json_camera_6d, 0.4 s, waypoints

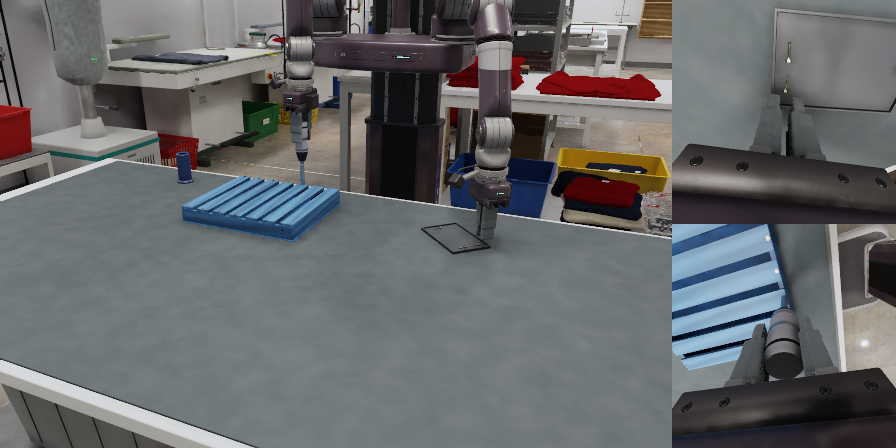R -92 -231 1501, -1 92 39, 47 -34 81, 33. L 330 18 1259, 1 92 38, -23 -37 90, 12. Base. Camera 532, 0 -92 -38
{"right": {"position": [-0.092, -0.231, 1.501], "rotation": [-0.880, -0.193, 0.434, 0.474, -0.341, 0.812], "gripper": 0.033}, "left": {"position": [0.330, 0.018, 1.259], "rotation": [-0.972, 0.095, -0.213, -0.233, -0.372, 0.899], "gripper": 0.012}, "base": [0.000, 0.000, 0.000]}

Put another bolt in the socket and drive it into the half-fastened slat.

{"right": {"position": [-0.092, -0.231, 1.502], "rotation": [-0.877, -0.188, 0.443, 0.481, -0.338, 0.809], "gripper": 0.000}, "left": {"position": [0.328, 0.019, 1.257], "rotation": [-0.973, 0.094, -0.213, -0.232, -0.368, 0.900], "gripper": 0.012}, "base": [0.000, 0.000, 0.000]}
